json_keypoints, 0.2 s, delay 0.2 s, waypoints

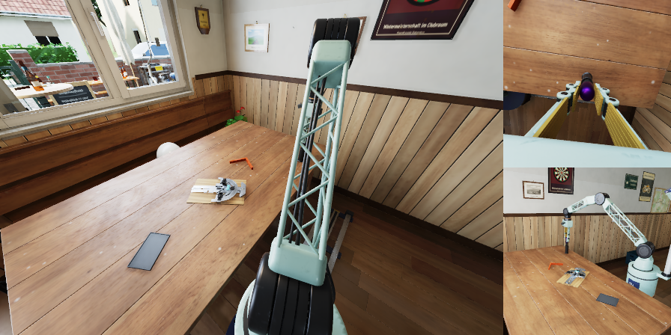R 297 -909 941, 1 0 -100, -7 -100 0, 34. Base. Head -56 37. Camera 28 138 1456, 45 -67 -60, -83 -56 0
{"arm": {"points": [296.0, -908.6, 1060.9, 298.4, -881.6, 940.9, 294.8, -935.6, 940.9]}, "base": [0.0, 0.0, 0.000], "head": [-0.981, 0.641]}

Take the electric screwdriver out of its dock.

{"arm": {"points": [297.3, -908.3, 1097.9, 298.6, -898.7, 977.8, 297.3, -918.7, 977.9]}, "base": [0.0, 0.5, 0.000], "head": [-0.970, 0.643]}
